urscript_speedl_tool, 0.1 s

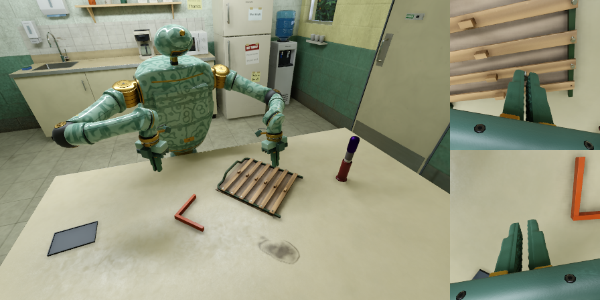R -283 520 668, 0 100 1, 94 0 -35, 9. L 208 600 780, 10 98 -16, 85 0 52, 5. Base. Camera 692, -2 55 83, 100 3 0

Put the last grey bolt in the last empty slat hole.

speedl(in_tool([0.000, 0.000, 0.000, 0.00, 0.00, 0.00]), a=5) # right
rq_move(233) # right
speedl(in_tool([-0.108, 0.167, 0.036, -0.16, 0.02, -0.76]), a=5) # left
rq_move(243) # left
set_base([0.000, 0.000, 0.00])
